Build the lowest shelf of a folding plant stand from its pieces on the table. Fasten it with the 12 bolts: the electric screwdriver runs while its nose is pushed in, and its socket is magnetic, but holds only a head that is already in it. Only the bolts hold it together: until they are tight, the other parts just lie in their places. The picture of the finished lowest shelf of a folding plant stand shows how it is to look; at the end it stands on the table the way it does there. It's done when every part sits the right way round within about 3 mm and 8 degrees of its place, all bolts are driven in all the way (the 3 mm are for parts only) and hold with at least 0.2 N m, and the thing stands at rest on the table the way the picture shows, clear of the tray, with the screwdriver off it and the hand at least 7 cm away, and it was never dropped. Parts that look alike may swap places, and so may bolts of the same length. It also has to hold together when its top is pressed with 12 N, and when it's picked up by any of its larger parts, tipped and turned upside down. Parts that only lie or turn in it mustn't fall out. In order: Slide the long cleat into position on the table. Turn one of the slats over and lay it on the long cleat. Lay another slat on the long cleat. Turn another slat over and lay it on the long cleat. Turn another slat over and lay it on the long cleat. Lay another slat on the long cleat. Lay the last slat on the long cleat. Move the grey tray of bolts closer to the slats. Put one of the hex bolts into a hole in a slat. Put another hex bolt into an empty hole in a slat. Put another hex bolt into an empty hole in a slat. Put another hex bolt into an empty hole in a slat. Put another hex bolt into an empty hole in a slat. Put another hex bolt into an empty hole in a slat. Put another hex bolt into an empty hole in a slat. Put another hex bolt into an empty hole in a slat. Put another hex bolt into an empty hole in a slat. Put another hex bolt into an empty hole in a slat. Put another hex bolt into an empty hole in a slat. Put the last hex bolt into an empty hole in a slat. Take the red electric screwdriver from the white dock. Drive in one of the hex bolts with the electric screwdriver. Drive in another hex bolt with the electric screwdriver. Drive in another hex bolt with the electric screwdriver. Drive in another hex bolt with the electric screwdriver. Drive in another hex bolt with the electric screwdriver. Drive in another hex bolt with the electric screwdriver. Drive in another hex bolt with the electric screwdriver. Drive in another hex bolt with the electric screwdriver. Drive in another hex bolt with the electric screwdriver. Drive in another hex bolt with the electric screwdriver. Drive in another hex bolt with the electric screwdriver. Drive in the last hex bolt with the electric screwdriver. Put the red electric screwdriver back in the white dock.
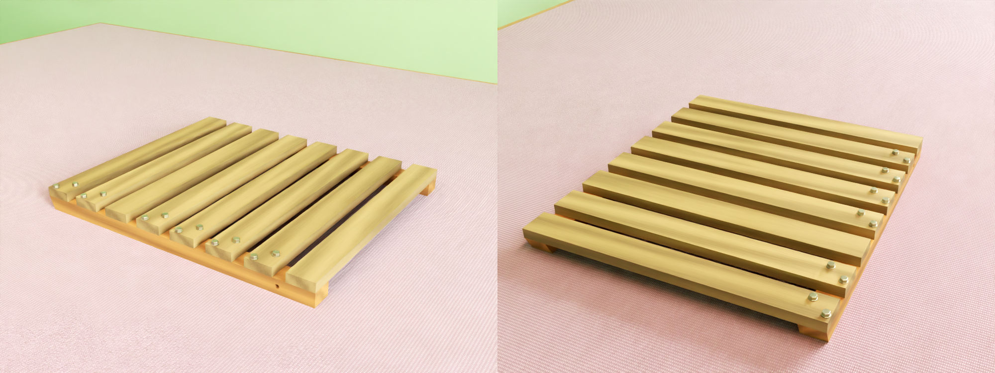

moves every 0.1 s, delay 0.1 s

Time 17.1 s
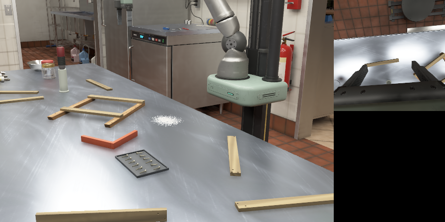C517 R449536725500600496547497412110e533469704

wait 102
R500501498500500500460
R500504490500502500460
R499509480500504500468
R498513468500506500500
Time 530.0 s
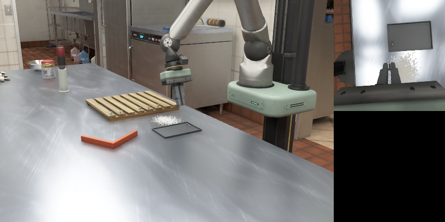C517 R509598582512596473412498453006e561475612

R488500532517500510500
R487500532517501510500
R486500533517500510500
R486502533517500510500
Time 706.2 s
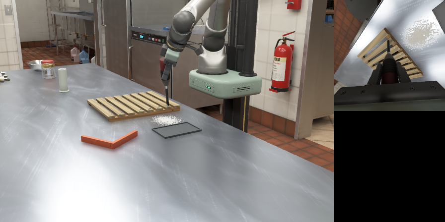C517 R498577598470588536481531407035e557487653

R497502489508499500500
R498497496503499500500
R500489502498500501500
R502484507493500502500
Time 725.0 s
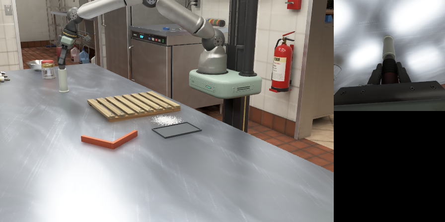C517 R374578691464593493506495400035e480501699

hold
hold
R500499500
R500492500
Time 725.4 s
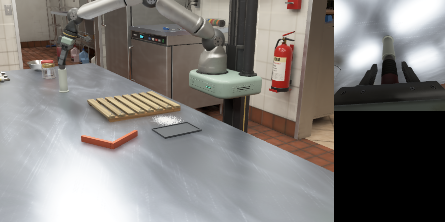C517 R374579691464593493506495400060e480501699

R500483501
R500472500
R499464499
R499461499
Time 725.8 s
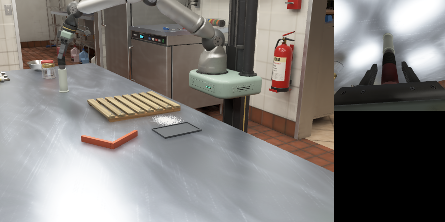C517 R374569691464593493506495400060e481499700

R500464500
R500471500
R500480500
R500490500
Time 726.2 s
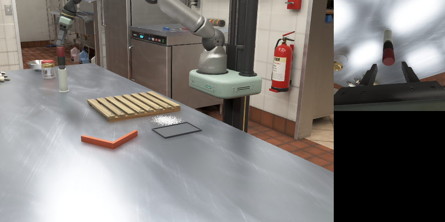C517 R374555691464593493506495400060e482497701

hold
hold
hold
hold
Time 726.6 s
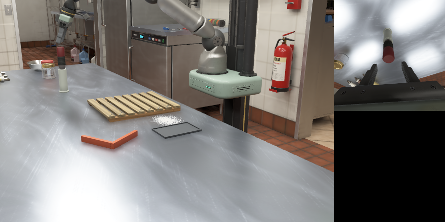C517 R374553691464593493506495400060e483496701

hold
hold
hold
hold
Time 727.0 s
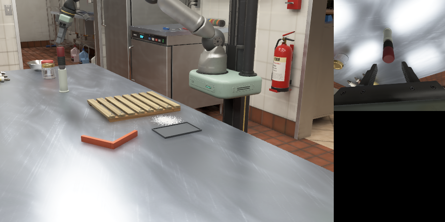C517 R374553691464593493506495400060e483496701

hold
hold
hold
hold
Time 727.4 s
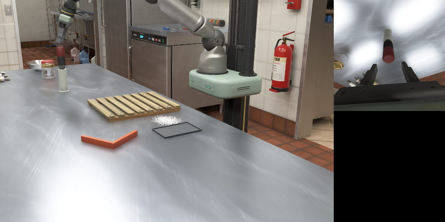C517 R374553691464593493506495400060e483496701

done
